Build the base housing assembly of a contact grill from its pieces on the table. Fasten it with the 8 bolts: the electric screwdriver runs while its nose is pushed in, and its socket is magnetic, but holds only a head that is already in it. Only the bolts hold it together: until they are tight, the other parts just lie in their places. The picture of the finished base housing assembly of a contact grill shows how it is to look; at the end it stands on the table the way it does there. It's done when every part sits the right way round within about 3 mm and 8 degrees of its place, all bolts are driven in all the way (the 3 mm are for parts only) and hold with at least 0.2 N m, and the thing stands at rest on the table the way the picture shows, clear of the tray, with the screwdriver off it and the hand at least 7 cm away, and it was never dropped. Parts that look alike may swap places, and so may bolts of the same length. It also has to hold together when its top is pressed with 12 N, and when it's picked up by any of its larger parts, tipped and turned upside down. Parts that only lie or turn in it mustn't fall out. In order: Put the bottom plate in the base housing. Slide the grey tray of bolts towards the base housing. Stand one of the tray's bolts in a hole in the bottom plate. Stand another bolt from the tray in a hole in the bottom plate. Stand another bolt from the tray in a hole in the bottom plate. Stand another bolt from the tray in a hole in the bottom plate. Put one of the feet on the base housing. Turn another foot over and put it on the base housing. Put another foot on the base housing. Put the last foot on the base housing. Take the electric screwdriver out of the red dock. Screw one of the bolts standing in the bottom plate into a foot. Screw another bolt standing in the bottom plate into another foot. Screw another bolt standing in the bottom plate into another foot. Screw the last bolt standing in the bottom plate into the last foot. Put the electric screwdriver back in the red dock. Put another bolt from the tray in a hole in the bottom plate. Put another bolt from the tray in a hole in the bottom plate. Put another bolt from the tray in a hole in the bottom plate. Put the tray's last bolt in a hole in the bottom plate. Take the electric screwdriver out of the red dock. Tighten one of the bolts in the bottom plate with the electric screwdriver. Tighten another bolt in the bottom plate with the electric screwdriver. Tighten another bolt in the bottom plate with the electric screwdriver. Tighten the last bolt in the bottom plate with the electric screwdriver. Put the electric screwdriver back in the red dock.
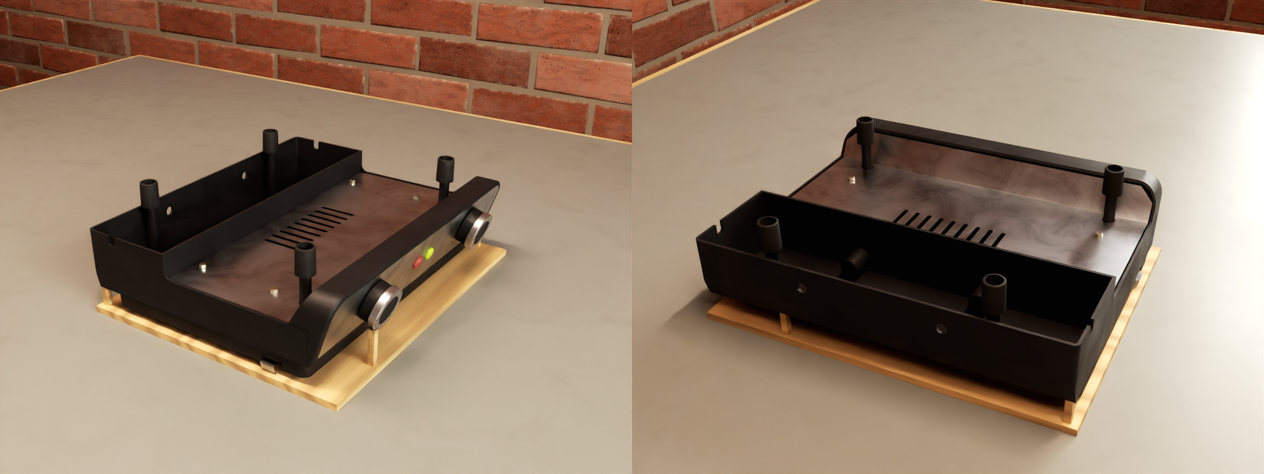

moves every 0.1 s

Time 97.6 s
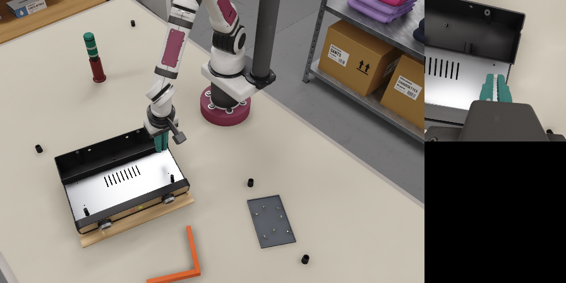C549 R460720429492598515585498553006

R492510508502508502500
R496512504501503501500
R499509502
hold
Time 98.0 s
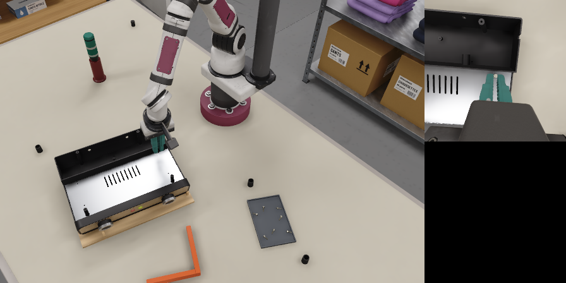C549 R458724432492598518589499546006

R500500500
hold
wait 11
R500502500
R500505499499500500500
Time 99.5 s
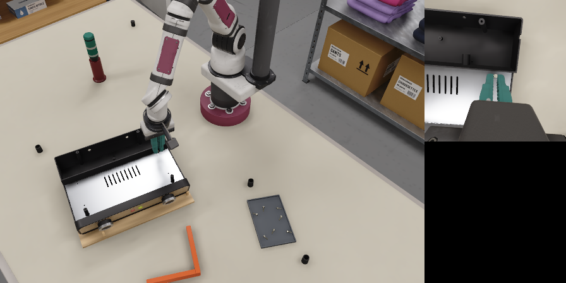C549 R458724432492598518589499546006

R501507499
R501507499
R501505499499500500500
R500503499
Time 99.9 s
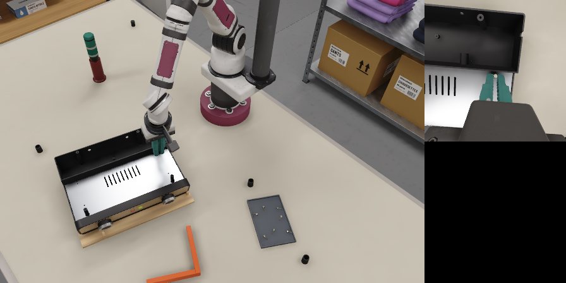C549 R458727431492598517589499547006

R500502501
hold
hold
R499502501
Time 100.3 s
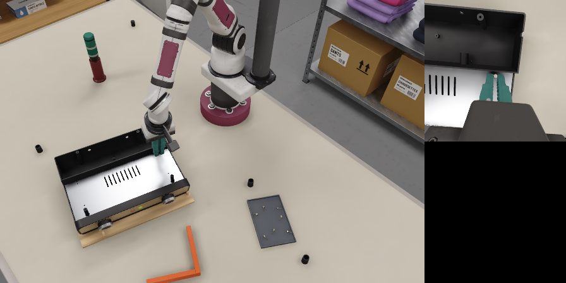C549 R458727431492598516588500547006

hold
R500502502
hold
R498502501
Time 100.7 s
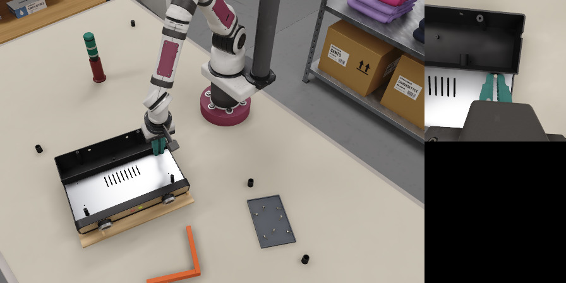C549 R458728432492598517589500547006

R499502501502500501500
R500501501504500502500
R500501500507500504500
R500501499509500504500
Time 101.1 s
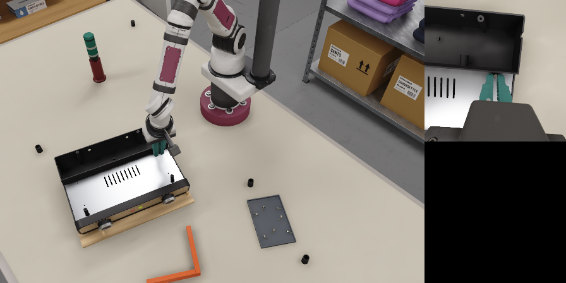C549 R458728432488596524589499546006

R500501499511500505500
R501501499512500506500
R501501499508500505500
hold
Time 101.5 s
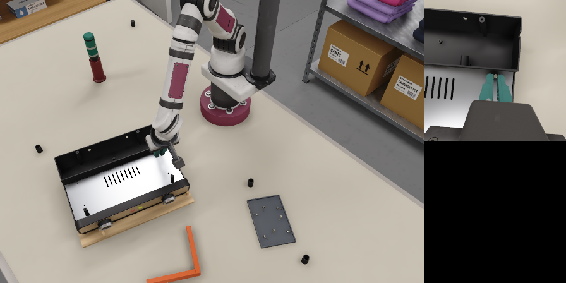C549 R458728431482591536589499546006

hold
R500500500
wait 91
R500500500500500500514
R500500500500500500506
hold
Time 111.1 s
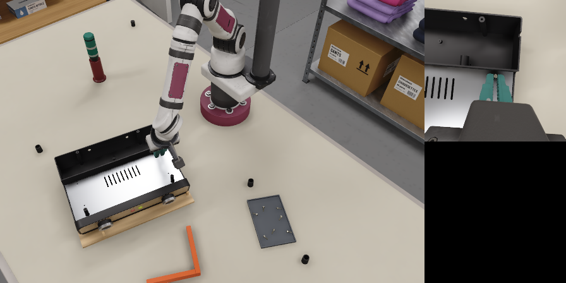C549 R458728431482592536589499546010

hold
R501497499499498499500
R502490496496496497500
R508486492492493495500
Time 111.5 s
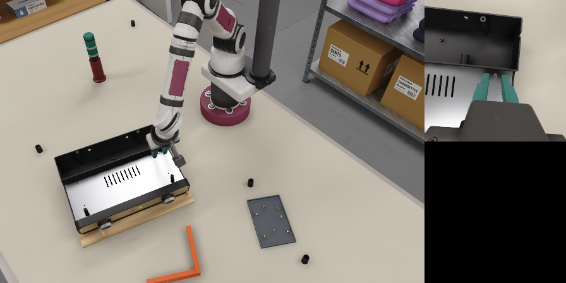C549 R459727430483593533587499549020

R517488487488490493500
R527494483486487490500
R537501479484485487500
R546507477483484485500
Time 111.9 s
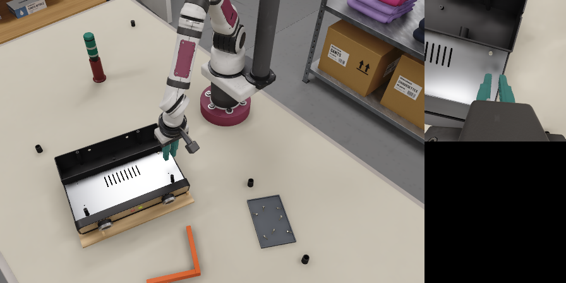C549 R469724424491599513577499563012

R551509476482484484500
R553509476483483482500
R554508477484483481500
R553508477485483480500
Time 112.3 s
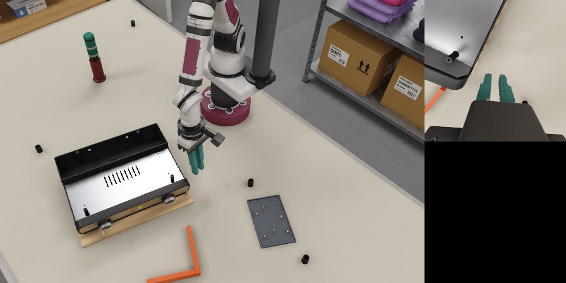C549 R489728415513599490560500580012

R553507477486483479500
R553507476487483478500
R555506477488483476500
R555506478489483476500
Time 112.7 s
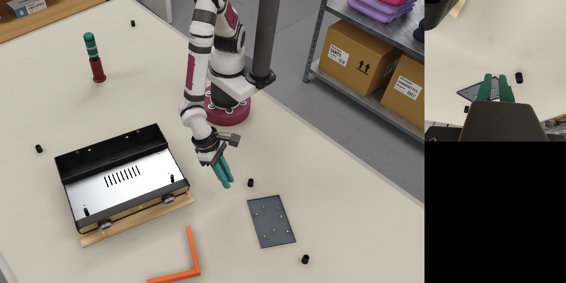C549 R511732406544588482539500592012

R555505479490483476500
R554505481492483476500
R551503483494484476500
R543503485495486479500
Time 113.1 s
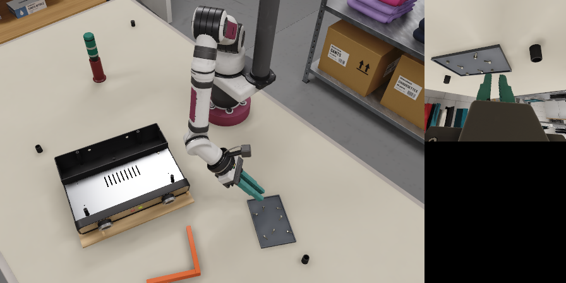C549 R533734398573568488516501599012

R532506489497489483500
R521510494498493488500
R511513497
R505512499
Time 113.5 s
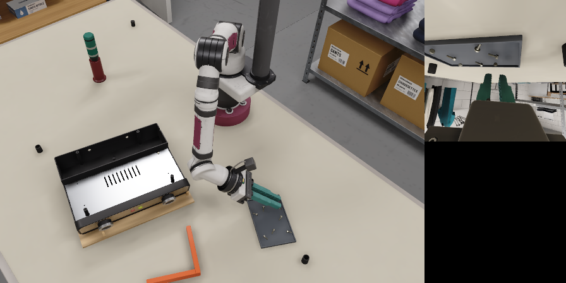C549 R542738394584554495505501600012

R502507499
hold
hold
hold
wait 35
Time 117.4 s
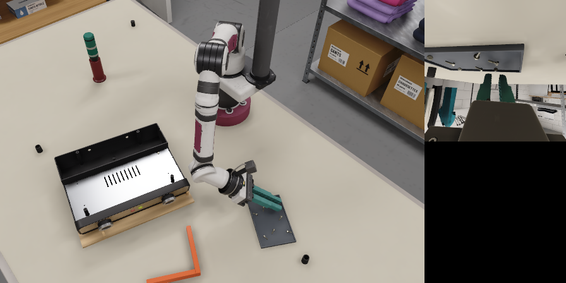C549 R543740394584554495505502600012

R500503500
R501505500500499500500
R501506500
R500506500500499500500
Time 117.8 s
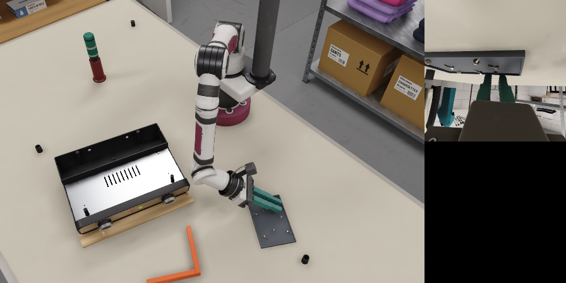C549 R543742394584554496504502600012

R499504500500499500500
hold
R500500500
R501500500500500500488
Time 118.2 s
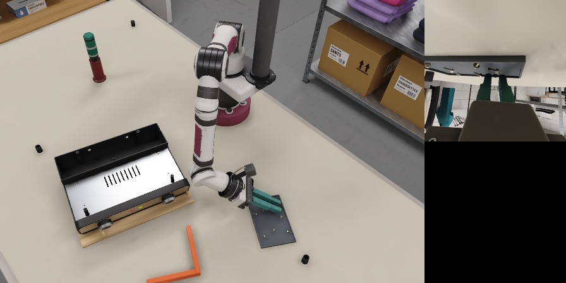C549 R543743394584554496503502600012

hold
R500500500
hold
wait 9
R499493499500501502500
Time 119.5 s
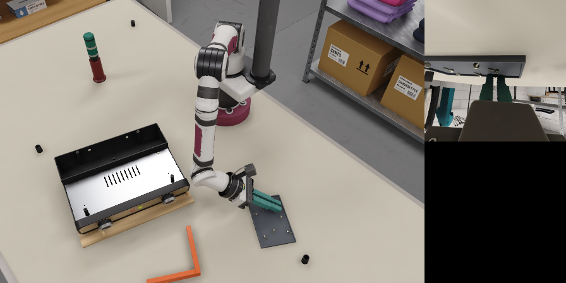C549 R543742394584554496503502600006

R496484498500503504500
R486475498501506507500
R475471497502508509500
R464470495502509511500
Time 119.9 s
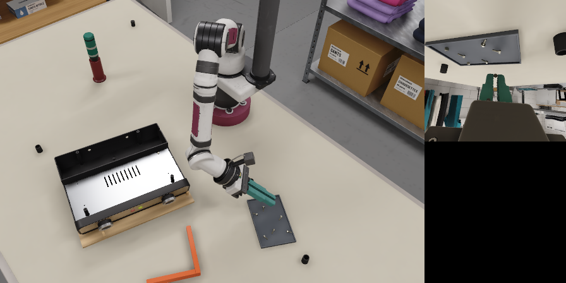C549 R535732393577563489513502599006

R456471493502509512500
R451472493503509513500
R449472493504509513500
R447474494504510513500
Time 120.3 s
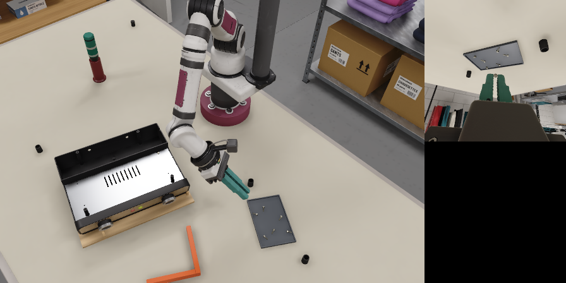C549 R518721391565574483524501597006

R447476495504510512500
R445480497505510512500
R444485498506510513500
R442489500506510513500
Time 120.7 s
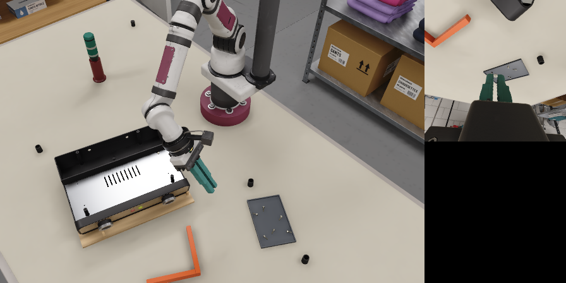C549 R493712390547586480539500592006

R441492502506510513500
R441496503506510512500
R440500503507510512500
R440503505507510512500
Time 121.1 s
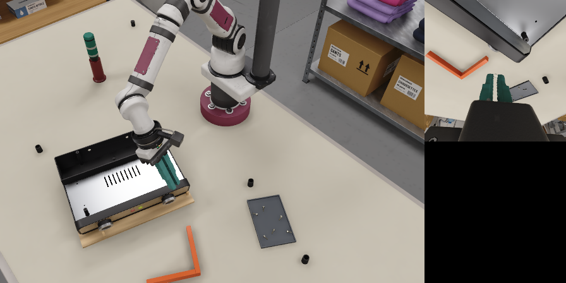C549 R473710391533593482550500587006

R440504507507510512500
R440505508508511511500
R440507509509511511500
R441508511509510511500
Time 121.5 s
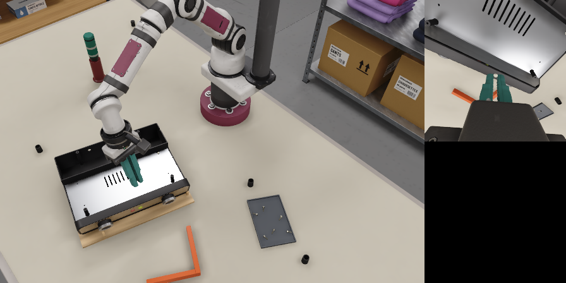C549 R446712395515598490563498577006

R441509513509510511500
R441510514509510511500
R442511514509510510500
R443512514509510510500
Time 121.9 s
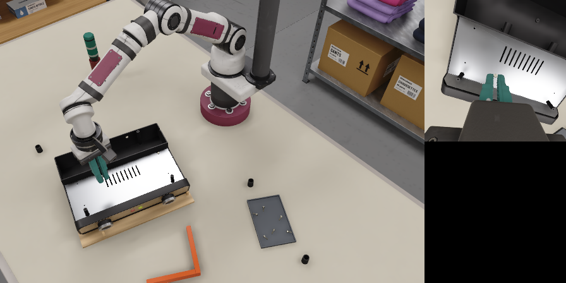C549 R423716400502600501574498568006

R445512514509509509500
R454512513509508508500
R465514510507506507500
R478516506504504505500
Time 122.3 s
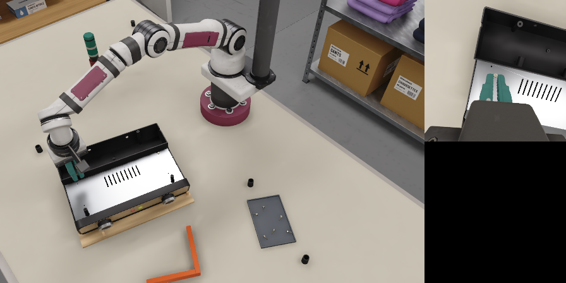C549 R406721405494599512580498559006

R489517503
R496512501
hold
hold
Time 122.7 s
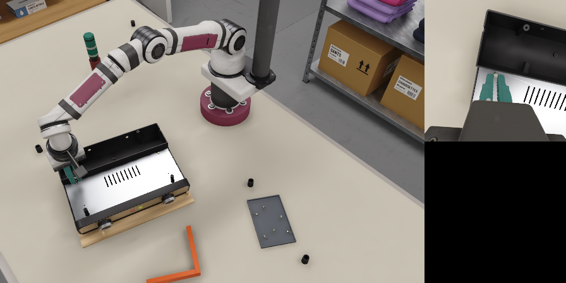C549 R405724405492599513581499559006

hold
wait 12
R500502500
R500505499500500499500
R500506498
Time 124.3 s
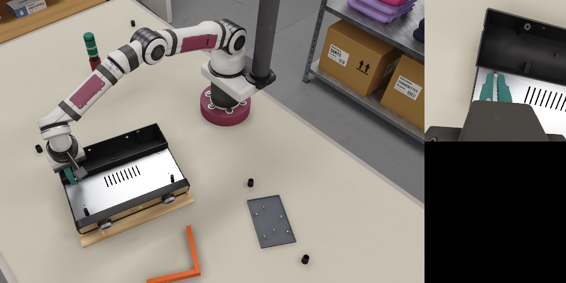C549 R405726405493599513581498559006

R501506498500500499500
R501506499
R500505499
R500503500
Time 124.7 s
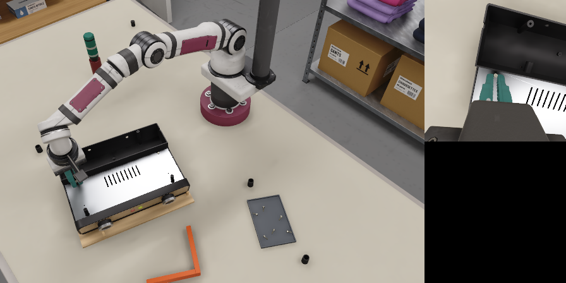C549 R405728404494599513581497559006

R501502501
R500502501
R499502501
hold
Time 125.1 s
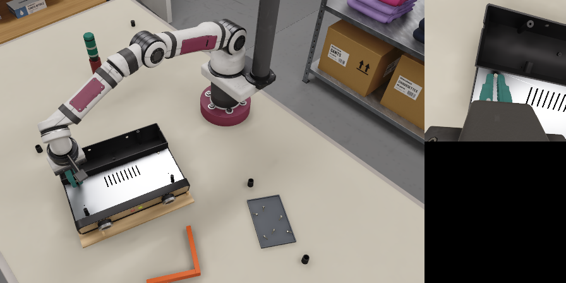C549 R405728404494599513581498559006

R499502502
hold
R499502501
R499502500501500500500
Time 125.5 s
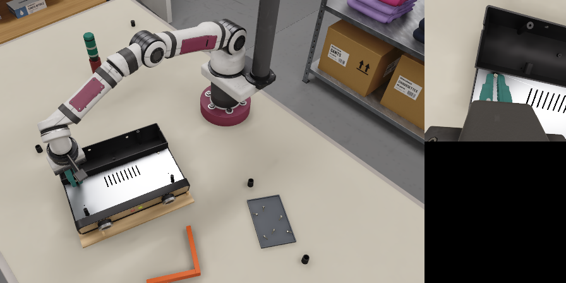C549 R405728405494599513581497559006

R500502501503500502500
R500501500505500504500
R500500499508500506500
R500501498510500507500
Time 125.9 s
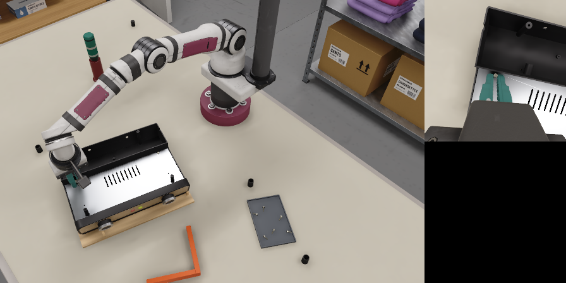C549 R405728405488597521581497559006

R500502499512500508500
R500502499509500506500
hold
R500500500
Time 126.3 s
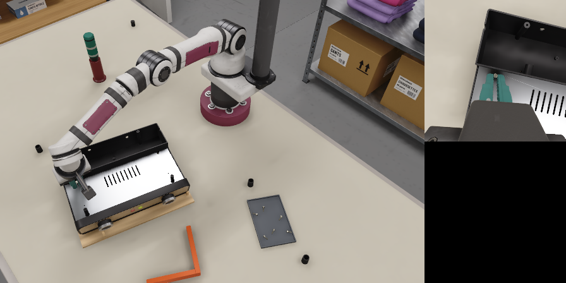C549 R405729404482593531581497558006

hold
hold
hold
hold
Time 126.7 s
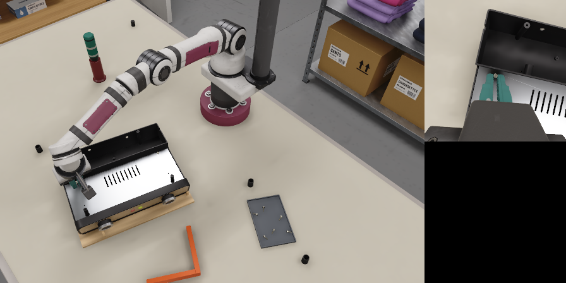C549 R405729404482593531581497558006

hold
hold
hold
hold
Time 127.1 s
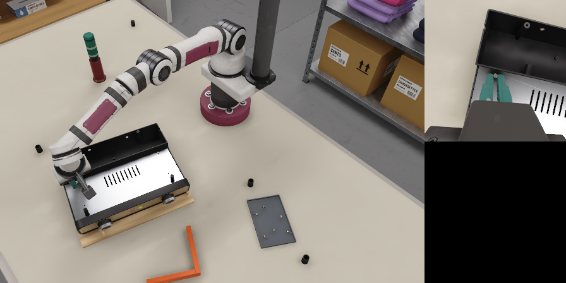C549 R405729404482593531581497558006

hold
hold
hold
hold
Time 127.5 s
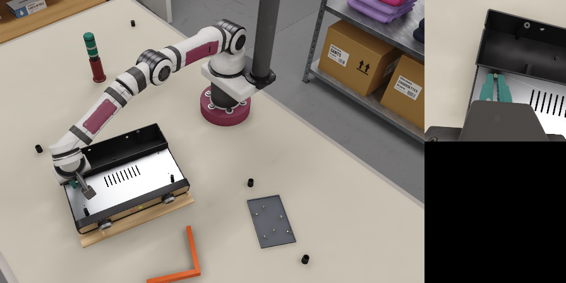C549 R405729404482593531581497558006

hold
hold
hold
hold
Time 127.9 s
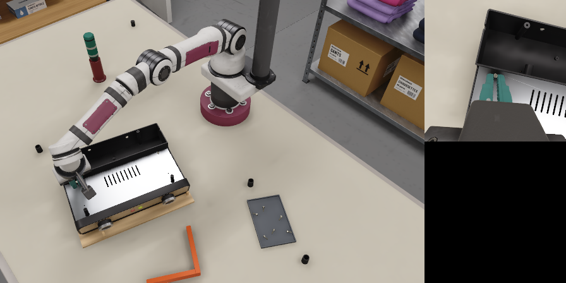C549 R405729404482593531581497558006

hold
hold
hold
hold
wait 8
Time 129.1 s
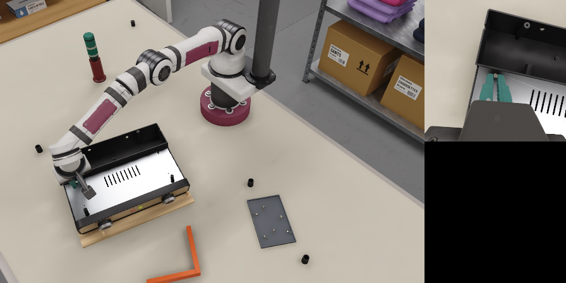C549 R405729404482593531581497558006

hold
hold
hold
hold
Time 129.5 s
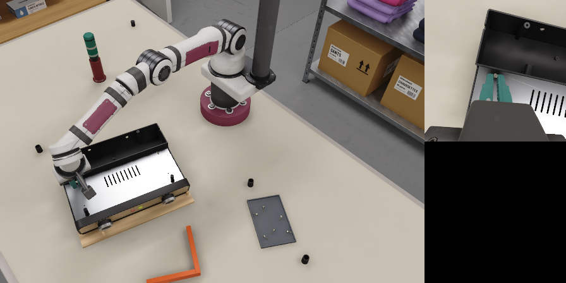C549 R405729404482593531581497558006

hold
hold
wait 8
R500500500500500500514
R500500500500500500506
